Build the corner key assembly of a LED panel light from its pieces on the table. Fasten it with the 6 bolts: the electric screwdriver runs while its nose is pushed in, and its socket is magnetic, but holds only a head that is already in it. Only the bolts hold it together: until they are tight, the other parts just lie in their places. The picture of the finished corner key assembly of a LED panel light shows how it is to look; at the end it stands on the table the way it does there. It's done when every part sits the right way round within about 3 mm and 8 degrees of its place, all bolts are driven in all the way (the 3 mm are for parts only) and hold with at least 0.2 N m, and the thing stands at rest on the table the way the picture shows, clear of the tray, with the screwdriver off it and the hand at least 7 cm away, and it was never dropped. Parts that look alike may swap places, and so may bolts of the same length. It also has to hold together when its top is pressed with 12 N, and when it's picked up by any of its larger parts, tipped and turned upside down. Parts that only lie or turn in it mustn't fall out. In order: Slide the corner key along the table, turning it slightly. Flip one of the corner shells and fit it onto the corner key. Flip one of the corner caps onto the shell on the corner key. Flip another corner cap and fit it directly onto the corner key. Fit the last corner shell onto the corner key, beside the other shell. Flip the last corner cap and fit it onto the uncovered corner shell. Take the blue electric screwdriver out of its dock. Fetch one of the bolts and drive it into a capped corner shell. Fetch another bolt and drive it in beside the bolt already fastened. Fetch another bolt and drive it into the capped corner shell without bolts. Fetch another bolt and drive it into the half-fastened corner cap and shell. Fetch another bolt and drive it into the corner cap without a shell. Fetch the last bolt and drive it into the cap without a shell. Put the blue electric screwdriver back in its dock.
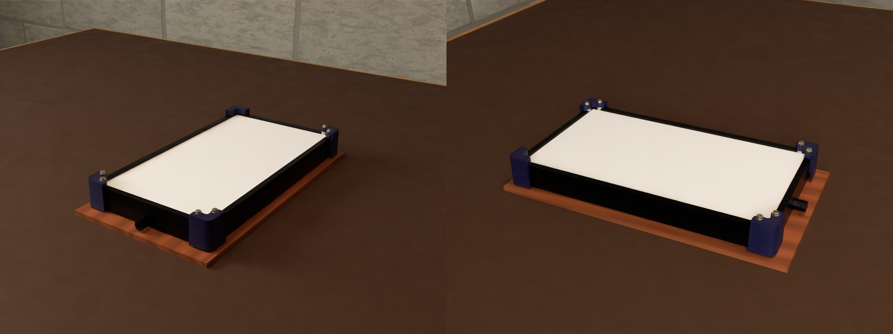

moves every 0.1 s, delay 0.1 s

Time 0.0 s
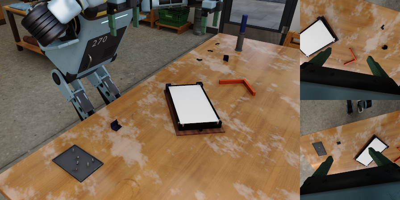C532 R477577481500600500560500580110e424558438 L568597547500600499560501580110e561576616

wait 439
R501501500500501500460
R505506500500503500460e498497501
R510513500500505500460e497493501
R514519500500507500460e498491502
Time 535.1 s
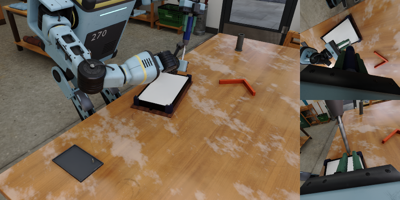C532 R537639535540547579589500455016e447609455 L543600547485594470590526534030e558570637

R497513494498500501500 L500499499500500499500
R498517498495500502500 L501499499502501498500
R499518502492500504500 L503501498505502497500
R500517505491500505500 L504504496506502496500
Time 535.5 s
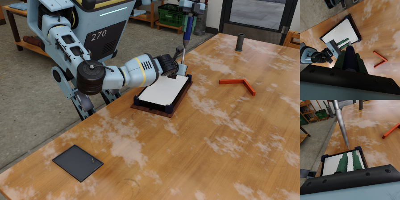C532 R536645534539552576589500455016e447610455 L543600546486595472591523534030e558569636

R500515505492500504500 L504506494508503495500
R500512504494500503500 L504508493510504494500e504492475
R500510503495500502500 L505509492510505494500
R499509502496500502500 L505508493509504495500
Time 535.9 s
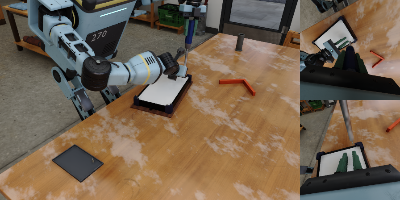C532 R536651535535562570589500455016e451607456 L545604544493599486594511531030e560567627

R500506502e504495502 L504506495507503496500
R500506501 L502506497505502497500
R500504500 L501505498504502498500
L501504498503501498500
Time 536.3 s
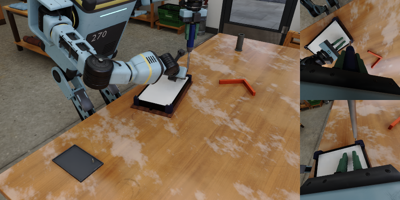C532 R536653536535564568589500455016e453606457 L547607542498600496596503528030e560566619

R499504499 L501503498502501498500
L501503499
L500503500
L500502500
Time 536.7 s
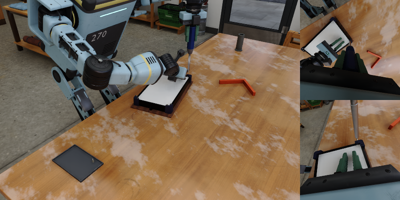C532 R536653536535564569589500455016e453606457 L547609541500600499596500527030e560566616

L500501500
hold
hold
hold
hold
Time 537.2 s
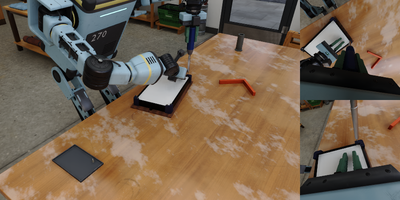C532 R536653536535564569589500455016e453606457 L547610541500600499596500527030e560567617

hold
hold
hold
hold
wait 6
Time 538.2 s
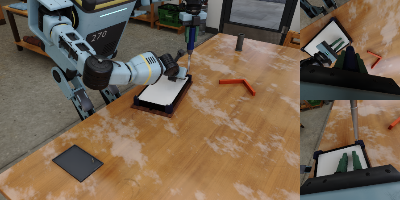C532 R536653536535564569589500455016e453606457 L547610541500600499596500527030e560567617

hold
hold
hold
hold
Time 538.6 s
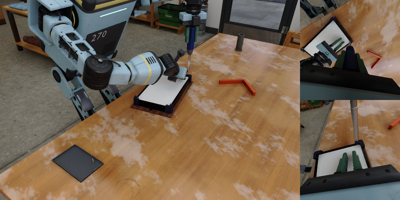C532 R536653536535564569589500455016e453606457 L547610541500600499596500527030e560567617

hold
hold
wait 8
L500501500
L499502499
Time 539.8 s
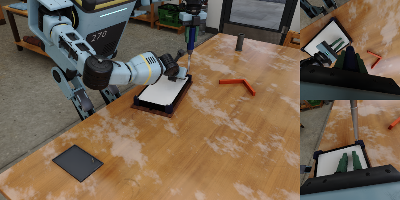C532 R536653536535564569589500455016e453606457 L547610541500600499596500527030e560567617

L499502499
L500502500
L501502500
L500502500
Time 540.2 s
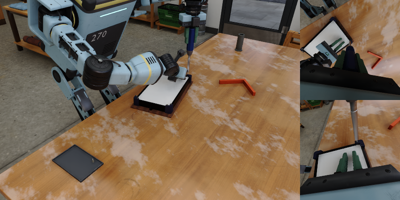C532 R536653536535564569589500455016e453606457 L547611541500600499596500527030e560567616

L500501500
L500501500
hold
L500500500
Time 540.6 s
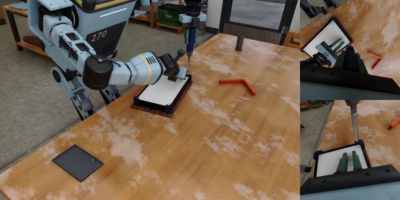C532 R536653536535564569589500455016e453606457 L547612541500600499596500527030e560568617

hold
L501499500
hold
hold
L500500500
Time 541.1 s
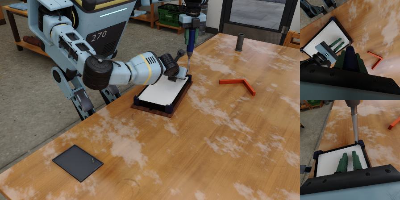C532 R536653536535564569589500455016e453606457 L547612541500600499596500527030e560568617

L500501500
L500503500
L500503500
L500503500
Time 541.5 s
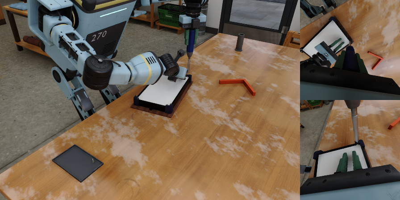C532 R536653536535564569589500455016e453606457 L547613541500600499596500527030e560568617

L500502500
L500501499
L500501499
hold
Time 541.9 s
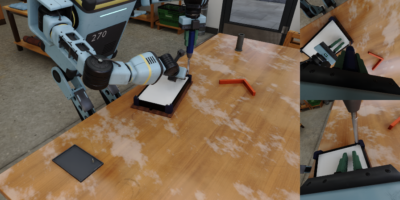C532 R536653536535564569589500455016e453606457 L547614541500600499596500527030e561569617

L501501500
L501501501
L500501501
L499501500
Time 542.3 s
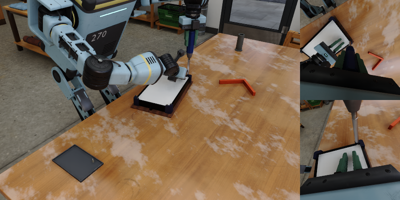C532 R536653536535564569589500455016e453606457 L547614541500600499596500527030e561569617

hold
hold
hold
L501501500
hold
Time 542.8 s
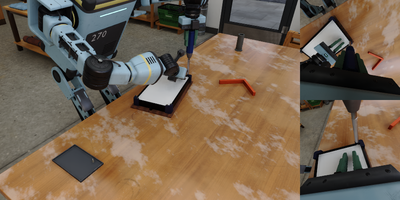C532 R536653536535564569589500455016e453606457 L546614541501600499596500527030e561569617

hold
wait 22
L500502500
L500503500
L501504500
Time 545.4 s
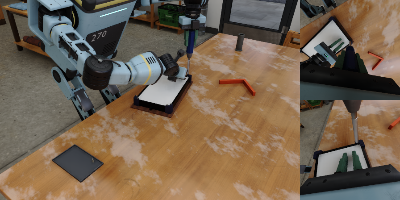C532 R536653536535564569589500455016e453606457 L546614541501600499596500527030e561569617

L501504500
hold
hold
hold
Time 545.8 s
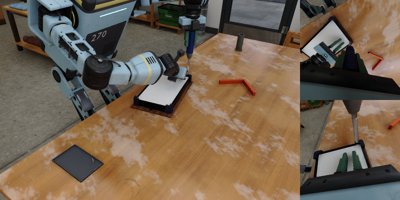C532 R536653536535564569589500455016e453606457 L547615541500600499596500527030e561569617

L500503500
hold
L500504500
hold
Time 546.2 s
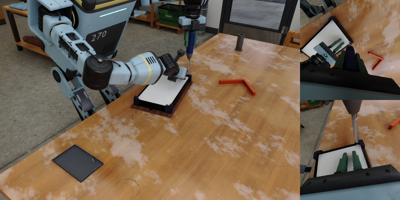C532 R536653536535564569589500455016e453606457 L546615541501600499596500527030e561569617

R500504500
hold
hold
hold
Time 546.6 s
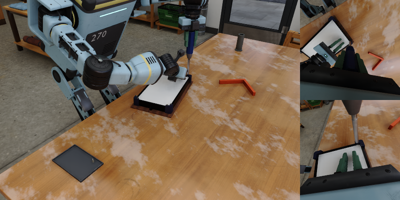C532 R536653536535564569589500455016e453606457 L546615541501600499596500527030e561569617

hold
hold
hold
hold
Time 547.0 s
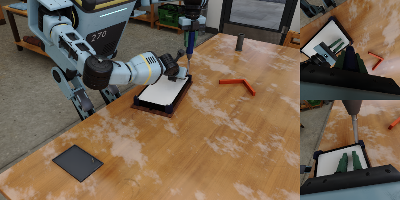C532 R536653536535564569589500455016e453606457 L546615541501600499596500527030e561569617

hold
L501504500
hold
hold
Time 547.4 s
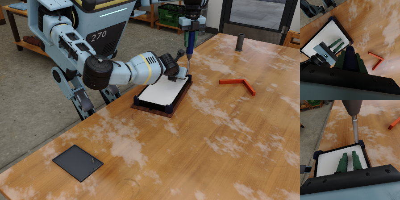C532 R536653536535564569589500455016e453606457 L547615541500600499596500527030e561569617

hold
hold
hold
L500503500
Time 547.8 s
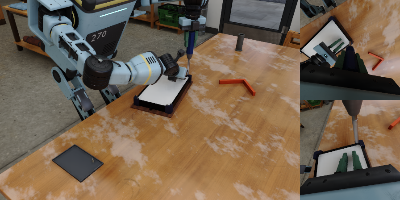C532 R536653536535564569589500455016e453606457 L547615541500600499596500527030e561569617

hold
hold
hold
hold
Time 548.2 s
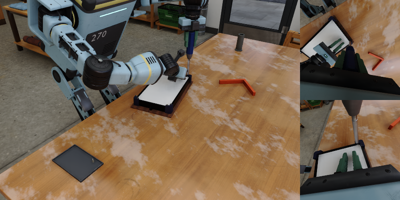C532 R536653536535564569589500455016e453606457 L546615541501600499596500527030e561570617

L500504500
hold
hold
hold
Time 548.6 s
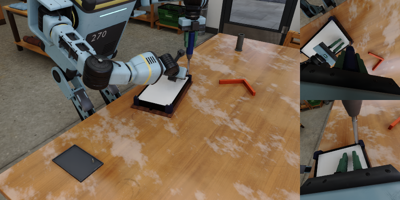C532 R536653536535564569589500455016e453606457 L546616541501600499596500527030e561570617

hold
hold
L501504500
hold
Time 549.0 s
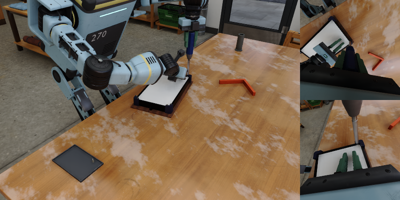C532 R536653536535564569589500455016e453606457 L546616541501600499596500527030e561570617

hold
hold
hold
hold
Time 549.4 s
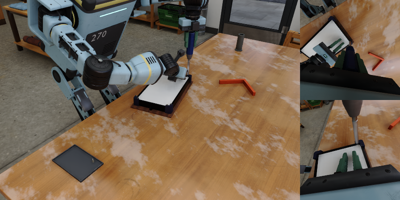C532 R536653536535564569589500455016e453606457 L547616541500600499596500527030e561570617

hold
hold
hold
hold
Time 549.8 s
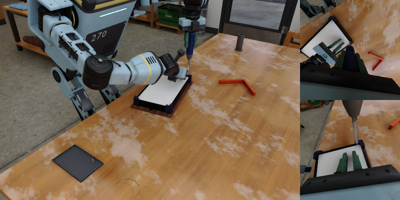C532 R536653536535564569589500455016e453606457 L547616541500600499596500527030e561570617

hold
L500504500
hold
hold
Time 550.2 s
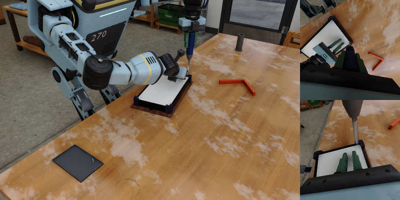C532 R536653536535564569589500455016e453606457 L546616541500600499596500527030e561570617

hold
hold
hold
hold
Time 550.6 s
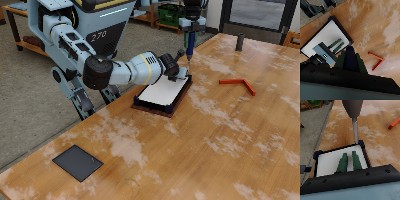C532 R536653536535564569589500455016e453606457 L546616541500600499596500527030e561570617

hold
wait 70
L501501500
L501498500
L500494500
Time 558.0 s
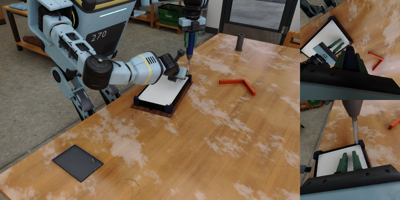C532 R536653536535564569589500455016e453606457 L547616541500600499596500527030e561570617

L500489500
L500481500
L500479500e499487498
R499500500 L500481499
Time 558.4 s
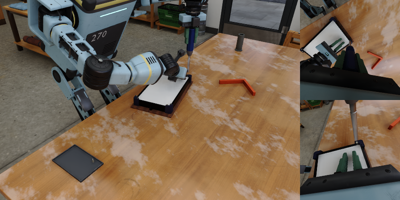C532 R536653536535564569589500455016e453606457 L546610541500600499596500527030e560568617

R499494500 L500486500
R498485497499501501500 L501491500
R494480491499503504500 L500496500
R488482482500506508500
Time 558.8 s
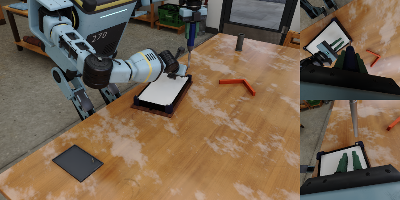C532 R535648534535565567588502453016e453602454 L547605541500600499596500527030e560564616

R483488473500508511500
R479495468500510512495
R477500466500511513500e478484482
R477502465499512514500 L500499500
